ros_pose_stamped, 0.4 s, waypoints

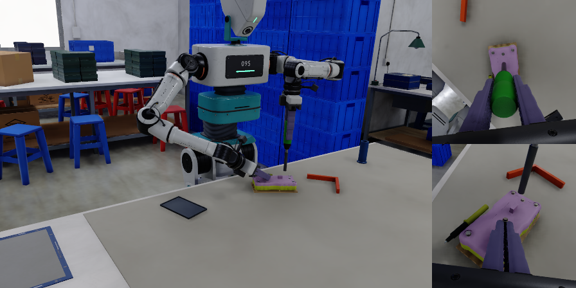R 384 -51 819, 0 85 -53, 100 0 0, 3. L 408 26 988, 0 -1 -100, 87 -50 0, 32. Base. Camera 1428 -1003 1401, -79 53 -31, 55 83 3
right_pose: {position: {x: 0.3836, y: -0.0514, z: 0.8187}, orientation: {x: -0.620, y: -0.617, z: -0.343, w: 0.342}}
right_gripper: {position: 0.0028}
left_pose: {position: {x: 0.4078, y: 0.0263, z: 0.9880}, orientation: {x: 0.866, y: 0.500, z: -0.002, w: 0.002}}
left_gripper: {position: 0.0318}
base: {forward: 0.0000, left: 0.0000, turn_left: 0.000}

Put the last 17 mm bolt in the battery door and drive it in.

right_pose: {position: {x: 0.3822, y: -0.0556, z: 0.8307}, orientation: {x: -0.615, y: -0.611, z: -0.353, w: 0.353}}
right_gripper: {position: 0.0033}
left_pose: {position: {x: 0.3801, y: -0.0219, z: 1.0297}, orientation: {x: 0.866, y: 0.500, z: -0.003, w: 0.002}}
left_gripper: {position: 0.0000}
base: {forward: -0.0002, left: 0.0000, turn_left: 0.000}
